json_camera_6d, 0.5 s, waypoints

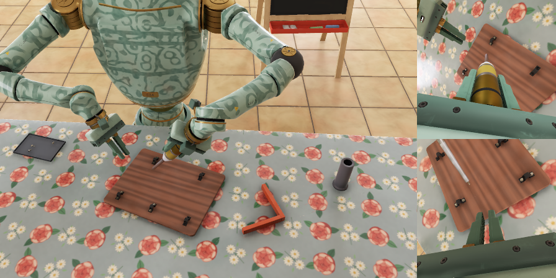R -271 46 1290, 50 78 38, -64 63 -45, 9. L -97 33 1164, -49 39 78, 86 36 36, 37. Base. Camera 1012, -1 -71 -71
{"right": {"position": [-0.271, 0.046, 1.290], "rotation": [0.583, 0.015, -0.812, -0.638, 0.628, -0.446], "gripper": 0.009}, "left": {"position": [-0.097, 0.033, 1.164], "rotation": [0.137, -0.846, 0.516, 0.859, 0.361, 0.363], "gripper": 0.037}, "base": [0.000, 0.000, 0.000]}

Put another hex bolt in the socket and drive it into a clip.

{"right": {"position": [-0.376, 0.012, 1.299], "rotation": [-0.031, 0.554, -0.832, -0.937, 0.273, 0.216], "gripper": 0.009}, "left": {"position": [-0.038, -0.015, 1.158], "rotation": [0.078, -0.732, 0.677, 0.993, 0.118, 0.012], "gripper": 0.027}, "base": [0.000, 0.000, 0.000]}
